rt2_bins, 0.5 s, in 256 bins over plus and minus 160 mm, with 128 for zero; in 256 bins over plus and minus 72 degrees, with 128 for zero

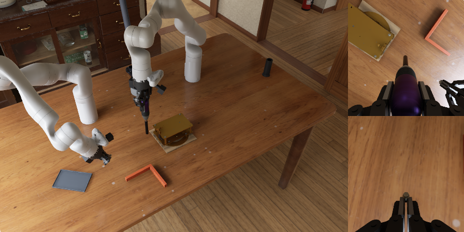R 416 -376 84, -20 45 -87, 98 14 -15, 3. L 421 -175 298, 1 -1 -100, 59 -81 2, 34. Camera 1343 -610 1194, -61 39 -69, 53 85 0

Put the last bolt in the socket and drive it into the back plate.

0 135 214 130 168 128 137 254 128 128 128 128 128 128 255
